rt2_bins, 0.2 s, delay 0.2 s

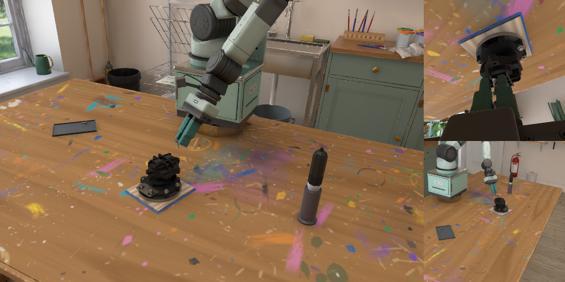R 371 64 127, 50 -28 -82, 52 85 2, 11. Camera 1057 463 545, -80 -37 -47, -43 90 3

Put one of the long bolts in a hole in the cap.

0 129 127 123 128 127 128 254
